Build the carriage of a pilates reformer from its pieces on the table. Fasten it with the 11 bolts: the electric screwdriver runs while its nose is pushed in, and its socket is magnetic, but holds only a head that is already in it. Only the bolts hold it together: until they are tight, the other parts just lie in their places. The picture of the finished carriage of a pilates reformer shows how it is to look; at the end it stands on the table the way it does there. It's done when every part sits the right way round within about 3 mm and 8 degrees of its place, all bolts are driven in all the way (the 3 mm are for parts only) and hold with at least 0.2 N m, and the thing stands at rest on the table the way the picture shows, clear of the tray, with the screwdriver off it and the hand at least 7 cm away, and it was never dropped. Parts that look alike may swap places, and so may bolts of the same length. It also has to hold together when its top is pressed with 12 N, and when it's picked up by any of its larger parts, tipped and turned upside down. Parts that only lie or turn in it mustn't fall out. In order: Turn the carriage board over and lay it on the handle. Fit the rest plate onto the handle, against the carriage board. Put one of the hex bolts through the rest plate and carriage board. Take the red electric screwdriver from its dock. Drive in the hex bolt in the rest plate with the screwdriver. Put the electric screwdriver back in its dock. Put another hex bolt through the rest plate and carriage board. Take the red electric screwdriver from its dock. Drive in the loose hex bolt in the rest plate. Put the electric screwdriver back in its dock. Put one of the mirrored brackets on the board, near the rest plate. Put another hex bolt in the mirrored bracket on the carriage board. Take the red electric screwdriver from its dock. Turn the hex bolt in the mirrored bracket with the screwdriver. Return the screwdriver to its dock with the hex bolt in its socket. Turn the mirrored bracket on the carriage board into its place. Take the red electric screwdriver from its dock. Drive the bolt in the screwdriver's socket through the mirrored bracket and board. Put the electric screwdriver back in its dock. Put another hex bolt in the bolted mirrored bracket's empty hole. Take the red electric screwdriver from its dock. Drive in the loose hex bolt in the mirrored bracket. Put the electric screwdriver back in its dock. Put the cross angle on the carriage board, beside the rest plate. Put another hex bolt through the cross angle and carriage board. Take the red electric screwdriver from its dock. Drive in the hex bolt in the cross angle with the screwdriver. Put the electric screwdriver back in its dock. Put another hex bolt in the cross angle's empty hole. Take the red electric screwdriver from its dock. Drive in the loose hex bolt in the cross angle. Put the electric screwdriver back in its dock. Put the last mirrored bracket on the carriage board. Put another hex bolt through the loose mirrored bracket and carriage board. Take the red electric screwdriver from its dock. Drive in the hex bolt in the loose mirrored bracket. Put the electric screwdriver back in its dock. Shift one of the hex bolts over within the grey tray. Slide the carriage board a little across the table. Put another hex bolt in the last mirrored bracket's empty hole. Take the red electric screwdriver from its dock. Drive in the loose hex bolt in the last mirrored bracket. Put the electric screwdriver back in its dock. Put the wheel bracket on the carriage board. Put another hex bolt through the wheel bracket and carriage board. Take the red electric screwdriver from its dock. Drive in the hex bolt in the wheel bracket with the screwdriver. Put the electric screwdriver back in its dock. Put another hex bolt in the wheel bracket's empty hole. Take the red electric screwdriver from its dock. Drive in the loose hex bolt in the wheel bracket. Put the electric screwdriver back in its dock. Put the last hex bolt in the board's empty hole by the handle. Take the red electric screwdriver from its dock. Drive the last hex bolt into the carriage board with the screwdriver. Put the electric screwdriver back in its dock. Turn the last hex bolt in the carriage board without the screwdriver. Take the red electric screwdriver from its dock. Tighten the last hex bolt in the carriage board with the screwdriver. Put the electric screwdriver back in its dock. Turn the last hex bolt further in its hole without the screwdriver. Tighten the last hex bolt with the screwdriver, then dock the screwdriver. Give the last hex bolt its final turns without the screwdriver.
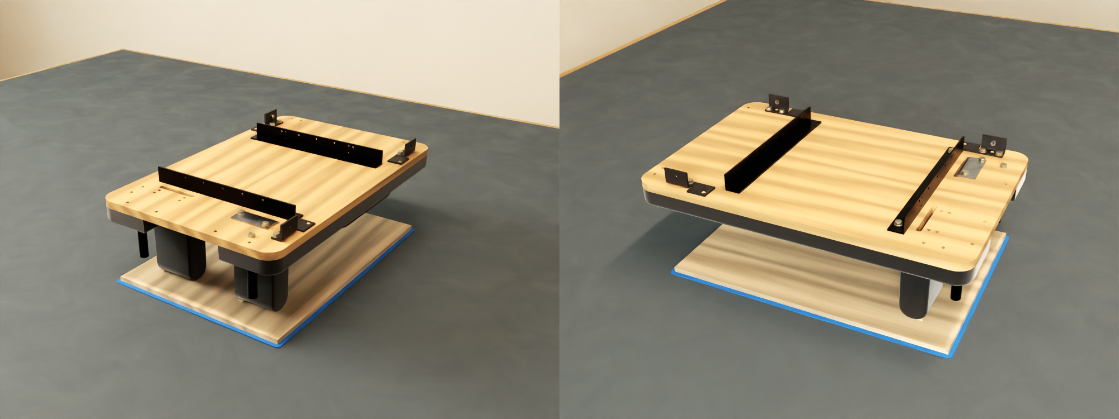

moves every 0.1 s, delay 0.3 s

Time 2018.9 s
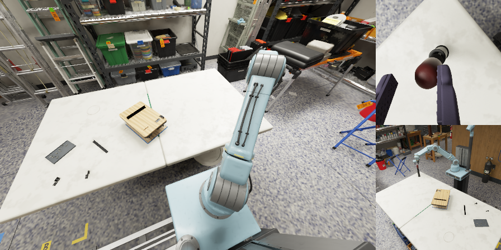C552 R622626410546588492482501402046e564551347

R499510500499500498500
R498514500500500497500
R498514499500500497500
R498513499
R500511500
R500509500
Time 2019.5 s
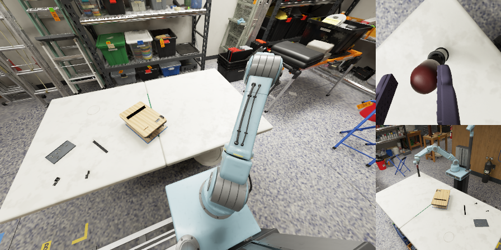C552 R622631410549587492482501402046e563552348

R500509500
R500509499
R500510499
R500509499
R500508499
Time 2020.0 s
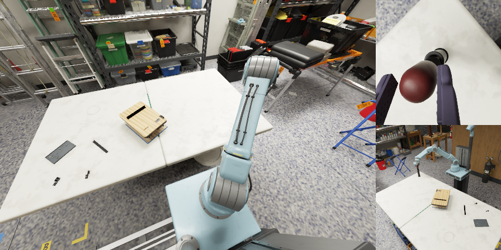C552 R622637410550586492482501402046e563555350

R500505500
R500503503
R500501504
R500501502
hold
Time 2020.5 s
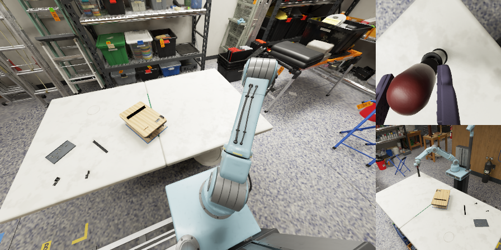C552 R622641410550586492482501402046e563556351

R500500501500500500479
hold
R500500500
hold
hold
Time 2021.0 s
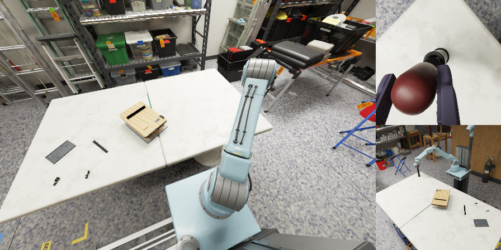C552 R622641411550586492482501402038e564557352

hold
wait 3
R499497500
R499493500
R499491500
R500492500
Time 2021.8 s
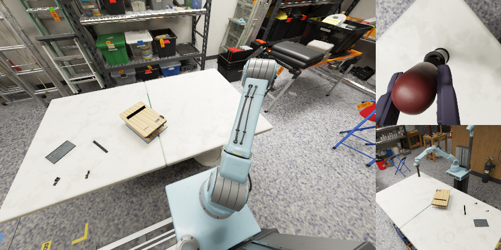C552 R622641411550586492482501402034e564557352

R500495500
hold
hold
hold
hold
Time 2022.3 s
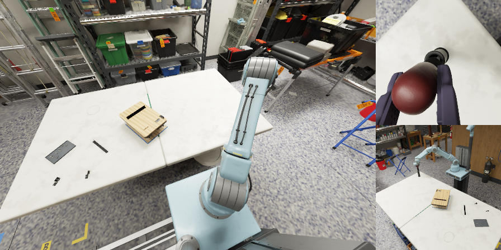C552 R622638411550586491482501402034e563556351

hold
hold
hold
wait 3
R500497500
R500491500
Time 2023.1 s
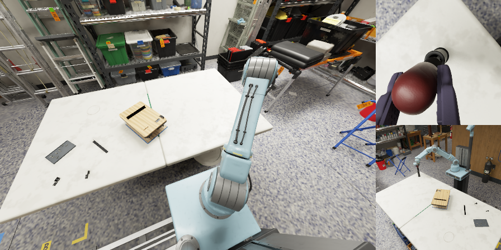C552 R622638411550586491482501402034e563556351

R500483500
R500476500
R499471500
R499467501
R500465501
R501467500
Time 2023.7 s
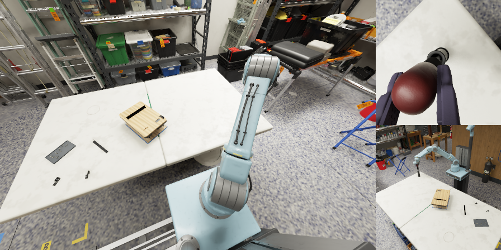C552 R622631411550586491482501402034e563553349

R501468499
R499469500
R498472501
R499478500
R495482499502502500500
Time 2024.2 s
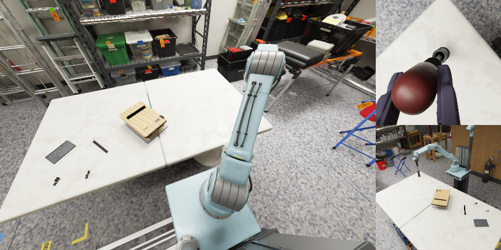C552 R622614411550586491482501402034e561548345

R485484499506508501500
R472487499511515503500
R462495498514522504500
R454501496516526505500
R451504495516528506500
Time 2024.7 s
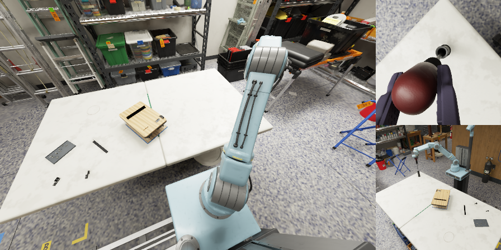C552 R618602410549587492477505403034e559544342

R450503495516530507500
R450502496515530508500
R449502497514530508500
R449501497513530508500
R450502496512530509500
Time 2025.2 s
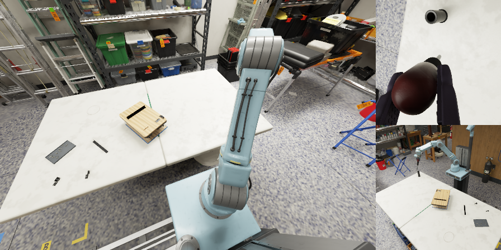C552 R594602409537593498433525430034e548536335

R449503496511531510500
R448504497510532510500
R449502497509532510500
R449500497509532510500
R449501497508531510500
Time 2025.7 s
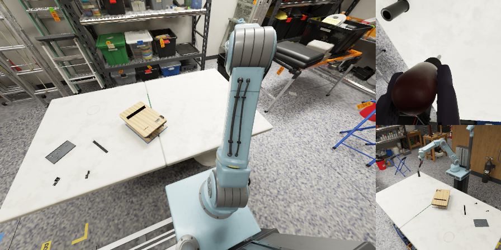C552 R566604407521598504403522486034e537530329

R449504497506531511500
R451503498505531512500
R452501498505532512500
R451501496504532513500
R449500495503531513500
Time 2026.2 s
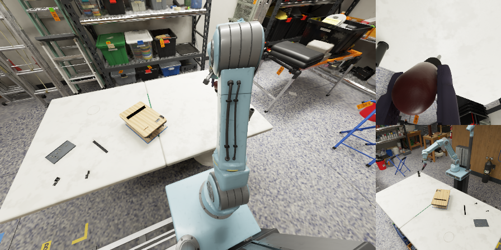C552 R537606405507599511411501546034e527527324

R450500497502531513500
R449500499501531514500
R448500499499531515500
R447500498498531515500
R448501496498531515500
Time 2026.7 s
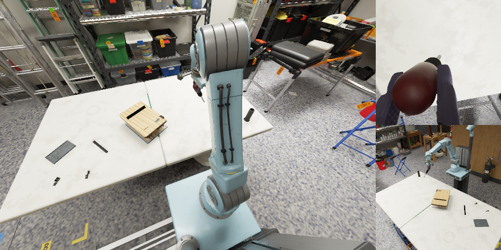C552 R510607404491598518456480587034e518526319

R450502496497530515500
R450502496496530516500
R451502498495529516500
R455501498495526514500
R463502499496521512500
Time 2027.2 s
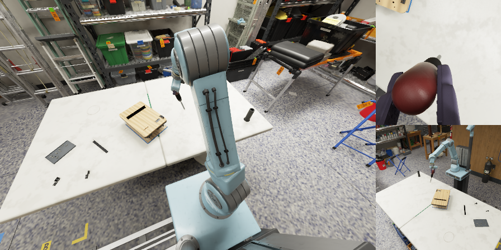C552 R481608403476594525518479596034e507528317

R474503499497515510500
R484505499497510507500
R493505500498505503500
R497505500
R500504500
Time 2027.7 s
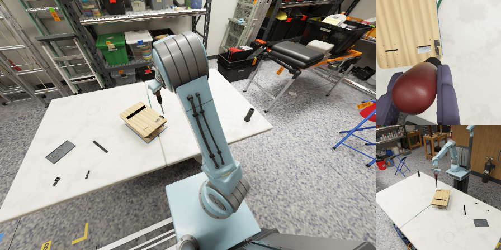C552 R459609402464588530561497580034e498531316

hold
R500500500
hold
hold
hold
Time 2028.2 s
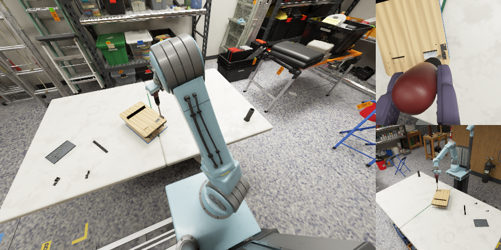C552 R457612402463588530564500577034e496532316

hold
hold
hold
hold
hold
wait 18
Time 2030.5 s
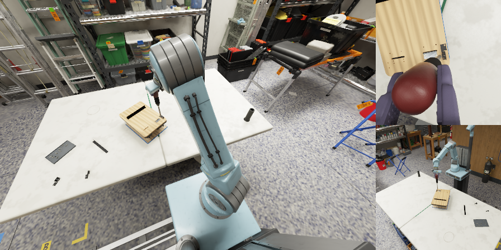C552 R457612402463588530564500577034e496532316

hold
hold
hold
hold
hold
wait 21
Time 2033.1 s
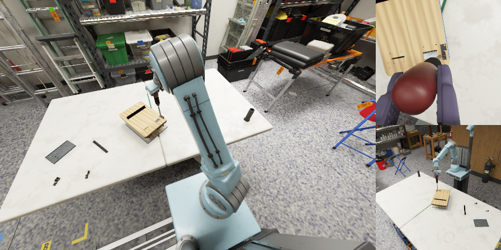C552 R457612402463588530564500577034e496532316

hold
hold
hold
hold
hold
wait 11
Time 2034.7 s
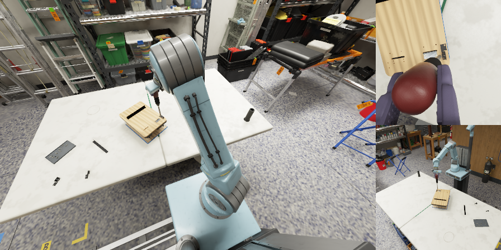C552 R457612402463588530564500577034e496532316

hold
hold
hold
hold
hold
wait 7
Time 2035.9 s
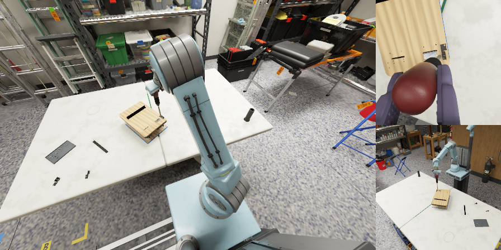C552 R457612402463588530564500577034e496532316

hold
hold
hold
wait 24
R501501502
R501503504
